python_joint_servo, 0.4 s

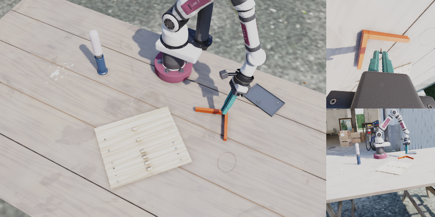R joints -82 33 123 -56 45 -10, 151 294 66, 43 -14 -89, 81 50 30, 6. Camera 862 392 1091, -49 -25 -83, -46 89 0
arm.servo_j([-1.426, 0.574, 2.139, -0.981, 0.792, -0.174])
arm.gripper.move(0.006)

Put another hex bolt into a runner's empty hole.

arm.servo_j([-1.317, 0.672, 2.142, -1.264, 1.021, -0.237])
arm.gripper.move(0.000)
